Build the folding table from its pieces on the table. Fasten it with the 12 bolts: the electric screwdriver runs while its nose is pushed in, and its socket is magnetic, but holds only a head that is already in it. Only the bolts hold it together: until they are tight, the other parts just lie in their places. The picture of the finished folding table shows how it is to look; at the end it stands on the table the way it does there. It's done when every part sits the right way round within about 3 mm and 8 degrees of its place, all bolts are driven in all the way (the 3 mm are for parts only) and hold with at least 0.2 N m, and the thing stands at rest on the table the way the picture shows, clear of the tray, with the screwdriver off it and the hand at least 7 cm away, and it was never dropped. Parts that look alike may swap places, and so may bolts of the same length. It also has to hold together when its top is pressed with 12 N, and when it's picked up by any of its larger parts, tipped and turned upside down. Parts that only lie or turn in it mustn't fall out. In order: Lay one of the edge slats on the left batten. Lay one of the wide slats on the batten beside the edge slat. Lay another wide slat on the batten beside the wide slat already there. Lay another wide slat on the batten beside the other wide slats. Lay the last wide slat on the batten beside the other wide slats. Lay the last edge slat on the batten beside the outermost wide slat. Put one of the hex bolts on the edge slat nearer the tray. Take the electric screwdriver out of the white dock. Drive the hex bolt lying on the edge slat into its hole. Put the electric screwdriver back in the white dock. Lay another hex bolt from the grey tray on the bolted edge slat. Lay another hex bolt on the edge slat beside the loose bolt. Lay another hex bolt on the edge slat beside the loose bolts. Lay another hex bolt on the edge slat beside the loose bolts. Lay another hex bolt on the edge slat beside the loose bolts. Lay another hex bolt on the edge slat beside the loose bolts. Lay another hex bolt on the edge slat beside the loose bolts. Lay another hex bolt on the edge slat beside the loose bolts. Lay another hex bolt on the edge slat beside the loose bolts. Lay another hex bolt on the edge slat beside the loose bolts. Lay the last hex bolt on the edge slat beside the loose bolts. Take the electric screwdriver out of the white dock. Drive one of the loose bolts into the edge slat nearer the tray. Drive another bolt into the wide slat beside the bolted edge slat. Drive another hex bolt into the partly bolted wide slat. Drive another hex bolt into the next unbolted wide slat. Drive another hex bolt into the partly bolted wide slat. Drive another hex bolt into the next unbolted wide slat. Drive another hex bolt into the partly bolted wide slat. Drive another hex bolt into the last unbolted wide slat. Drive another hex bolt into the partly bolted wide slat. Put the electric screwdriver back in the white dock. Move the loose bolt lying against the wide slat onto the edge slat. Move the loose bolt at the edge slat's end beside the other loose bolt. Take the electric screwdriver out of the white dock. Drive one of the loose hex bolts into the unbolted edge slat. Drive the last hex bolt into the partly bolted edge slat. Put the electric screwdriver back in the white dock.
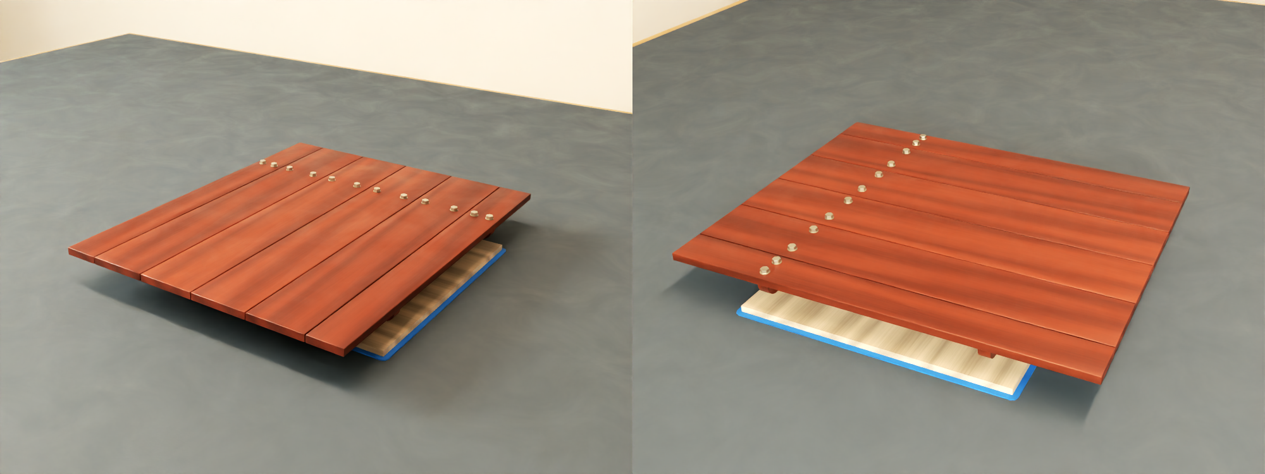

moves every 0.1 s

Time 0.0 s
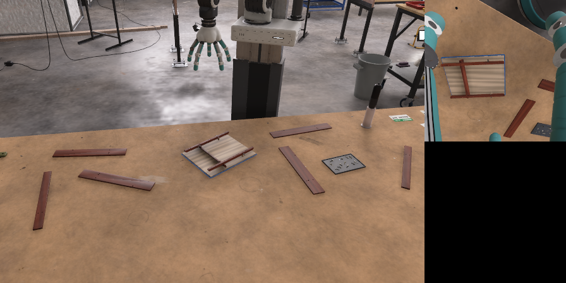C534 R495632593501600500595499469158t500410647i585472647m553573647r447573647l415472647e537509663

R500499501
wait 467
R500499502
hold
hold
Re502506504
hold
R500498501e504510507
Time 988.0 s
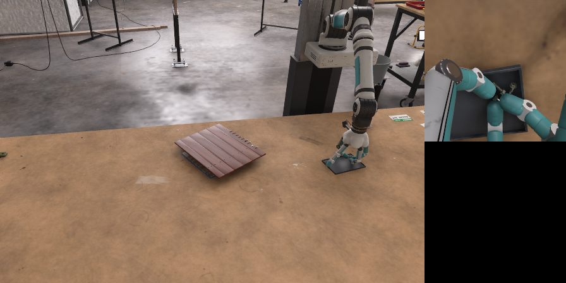C534 R644718532499600501570501428010t500487632i612464629m507510632r492510632l386463628e652594612

Rt500504500m498498501r502497501
Rm498497501r503497501
R499502502t500505500m497496500r503497500
Rt500505500m497496500r500502500
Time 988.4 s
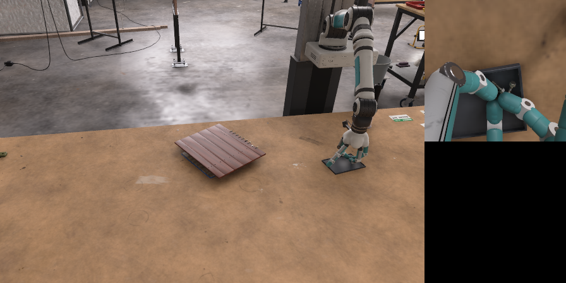C534 R644718532500600501570501428004t500490633i612464629m507508633r493508633l387463629e652593612

Rt500499500m496496501
Rm495496502r500502500
Rt500502499i499500501m498501499r503498499l501500501
Rt500506497i496501504r505496497l503501503
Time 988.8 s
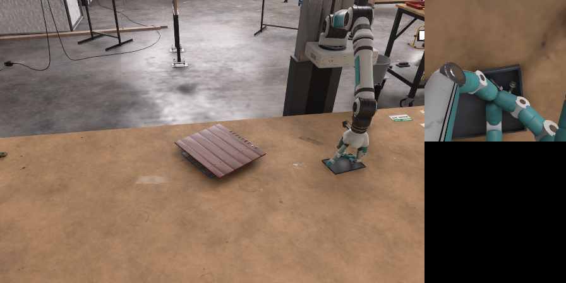C534 R644718532500600501570501428002t500490633i612464629m504503633r491509633l387463629e652593612

Ri494502505l505502504
Rt500503498i494502505r504496498l506502505
Ri495502504m498501500
Ri496501503m499500500r502497498l504501503
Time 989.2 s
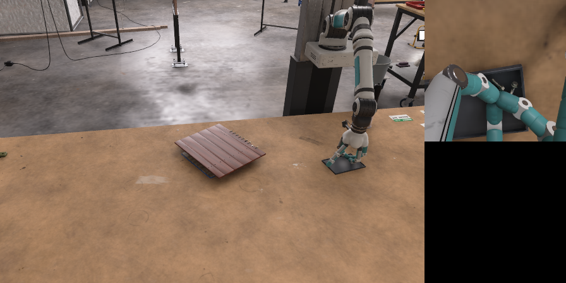C534 R643718532499600501570501428001t500493632i606466635m505505631r493508632l389464631e652593612

R500502502t500501500i499500500r501499499l501500501
Rt500499500i502499498m500501500r500501500l499500500
Rm501501500r500501500
R500501501r500501500
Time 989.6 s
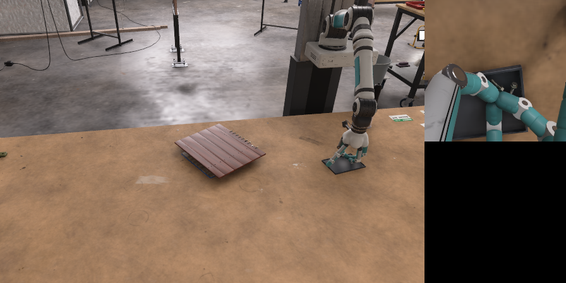C534 R644718532499600501570501428002t500492632i606465635m506505631r492509632l387464630e652593612

Rt500499500m501502501r499502501l500500499
Rt500497500m502503500r498503500l500500499
Rt500492500i502499499m504506500r496506500l499499499
Ri504499497m504507501r496507501
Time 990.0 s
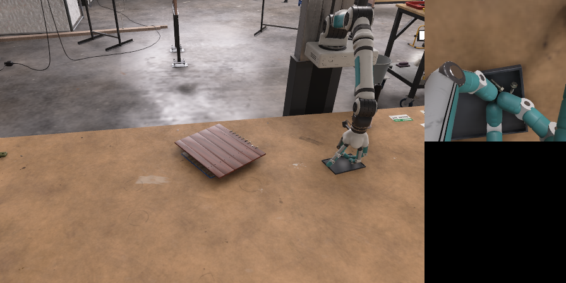C534 R644718532499600501570501428009t500488632i608465633m507508631r490512632l388464630e652593612

Rt500496501i504499497m503507502r498504501l498499498
Ri503499498m502506502r500502501
Ri503499497l501500500
Rm501502501r501500501
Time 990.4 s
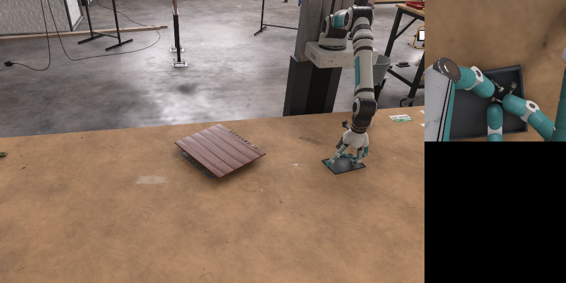C534 R644718532500600501570501428017t500485632i611464631m509513631r489515632l387463629e652593612

Rt500502499m499499500r501499500l501501501
Rt500504498i499500501m498497499r502498499l502501502
Rt500505497i496502504m497496498r502497498l506502505
Ri493502505l508503507
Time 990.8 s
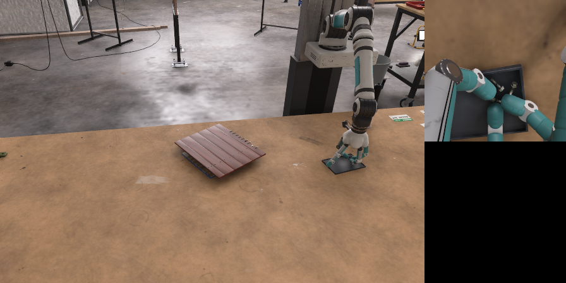C534 R644718532499600501570501428012t500488631i609464633m508511631r490513631l389464631e652593612

R500499501500500500500t500503499i493502506m498497499r502497499l509503508
Rt500502499i494502505r502498499l509503507
Ri494502504r501498499l508503507
Rt500501500i496502503m499498500r501498499
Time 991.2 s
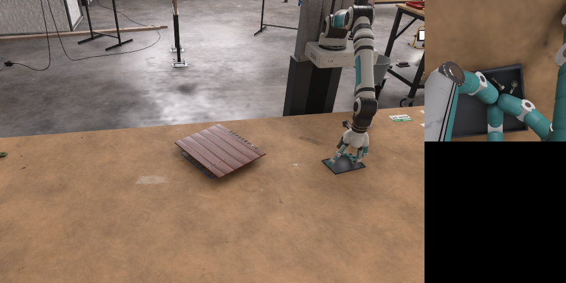C534 R643718532498600500570502428006t500491629i603466638m506508630r492511630l392465634e652593612

Ri497501502l506502505
Rt500495504i503499498m502503503r500501503l502501502
Ri511497491r500501503l495498495
R499504501i513496489l494498494
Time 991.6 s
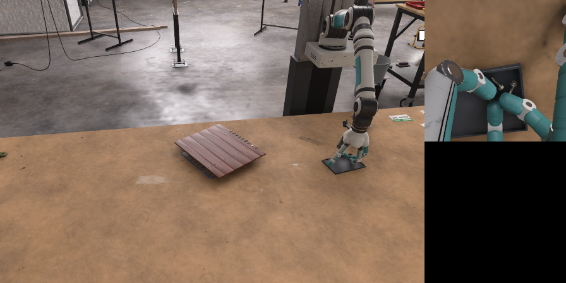C534 R644718532498600501570502428010t500487632i607465635m508510632r492511633l391464633e653593612

R499505501501500498500i508498493l494498494
R499504501i504499496l495499495
Rt500501500m499500501r501499500
Rt500505500m497497500r503497500l498500498
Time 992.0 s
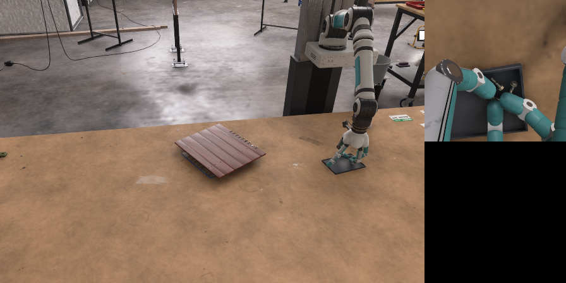C534 R644718531499600501570501428009t500487632i610464632m508509632r492510632l389463630e652594612

R499504502
Rt500505500m497497500r501499500
Rt500499500m496497501r500501500
Rm496497502
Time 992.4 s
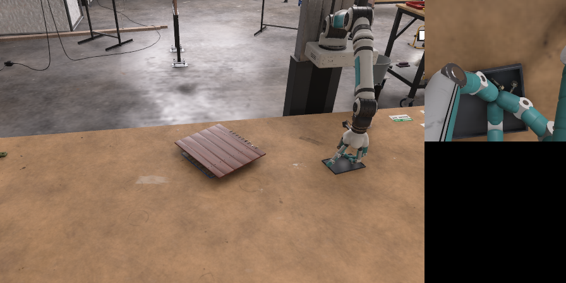C534 R644718531499600501570501428003t500490632i610464632m506505632r493509632l389464631e652594612

Rt500501500m498500501
Rt500504499i502499498m499502499r502498499l499500499
Rt500505498i499500500m498501498r503498498l502501501
Rt500503498i498500502l503501503
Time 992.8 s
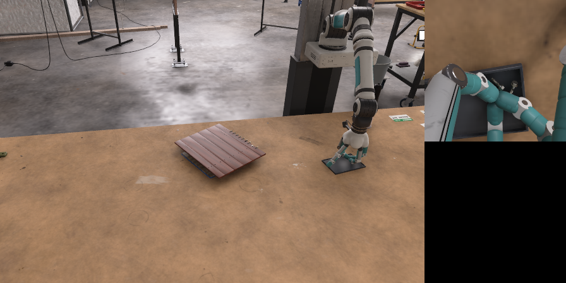C534 R644718531499600501570501428002t500492632i608465634m505504631r493510632l389464631e652594612

Ri498501502l504501504
Ri499500501
Rt500501499m498500499r502498499l503501503
Rt500501500i499500500m499500500r500499500l501501501
Rt500499500i501500500m500501500r500501500l500501500
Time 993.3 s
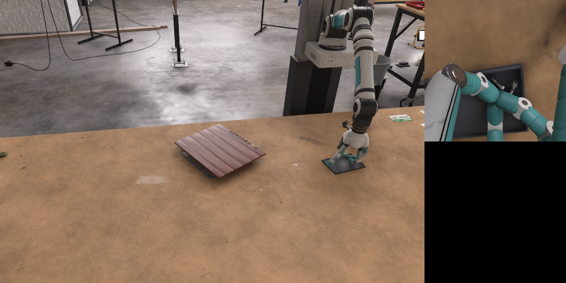C534 R644718531498600501570502428002t500492632i606465635m505504631r493509632l389464631e652594612

Ri501500500m501501500
Rt500499500i499500501m501501500r499501500
Rt500498500i500500501m501502500r499502500l500500501
Rt500496501m502504501r497504501
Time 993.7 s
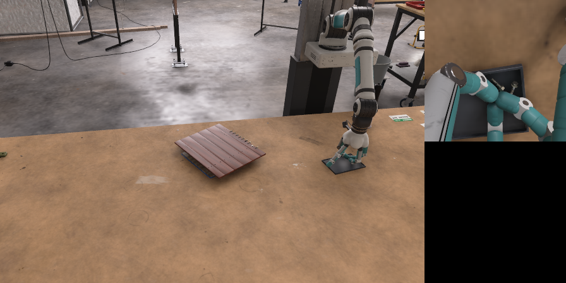C534 R644718531498600501570502428004t500491631i607465635m506505630r492510631l388464630e652594612

Rt500492501i502499498m505508502r496506502l501500500
Rt500491501i505499496m505510503r495507502l501500500
Rt500492501i505499496m505510503r496506502l501500501
Rt500495502m504508504r496505503
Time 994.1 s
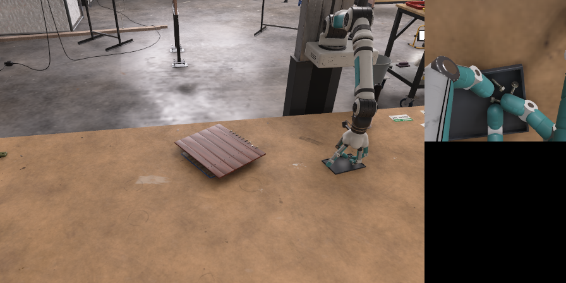C534 R644718531499600501570501429018t500483631i611464631m509512631r489515631l388463629e652594612

Rt500500502i502499498m501503503r501499502l499500500
R500502502t500501500i500500499m500500501r501500500l501501501
R500497502t500503498i498500502m498498499r502498499l505502504
R500491503t500505497i494502505m497496498r502497498l506502505
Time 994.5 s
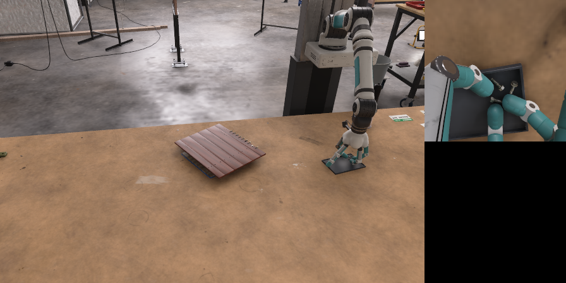C534 R644718532500600502570501428018t500483631i611464630m509513631r489515631l388464629e652594612

R500486502i494502505r502497498l506502505
R500485502i494502505l506502505
R500490501t500502499i494502505r501498499l506502505
Rt500497504i507498494m503503503r499501503l494498495
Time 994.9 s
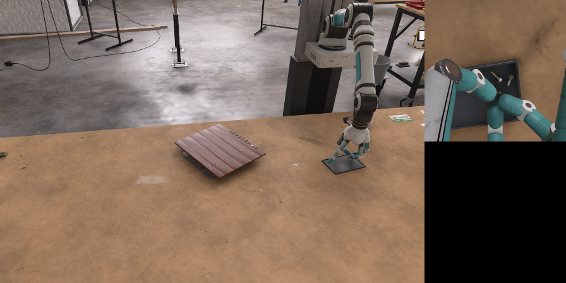C534 R644713532500600502570501428010t500488629i604466636m507509630r491512630l395466636e652590613

Rt500496504r499501503
hold
hold
R499498501t500499500m501501500
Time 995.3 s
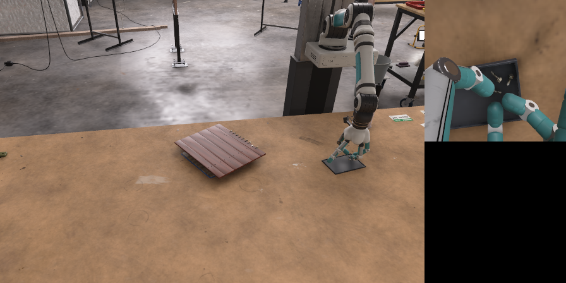C534 R644713532500600502570501428016t500484633i612464630m509512633r490513633l388464630e652590613

R499492501t500496500m502504500r498503500
R499483503t500492500m504507500r496506500
R496474511499500499500t500490500m506509500r494508500
R491470520t500489500m507509500r493509500
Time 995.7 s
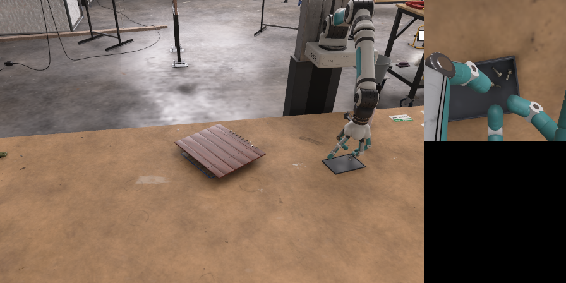C534 R643707534500600501570501428030t500476633i613464629m513518632r487518632l388464630e652585616

R489472520499500499500t500489502m507509503r493510503
R491479516499500499500t500489506m507509507r493510507
R495488509t500489510m507509510r493510510
R498495504500500499500t500491510m505507509r494508510
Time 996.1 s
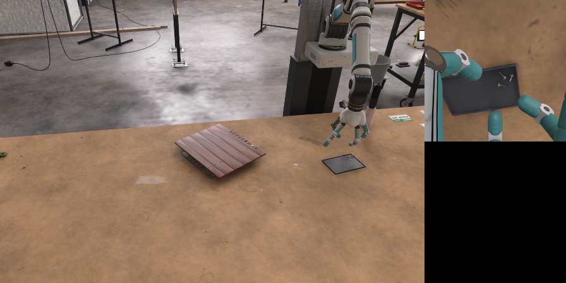C534 R640698540501600499570499429059t500462639i613464629m522530639r478530639l388464629e650575622

Rm503505506
hold
hold
hold
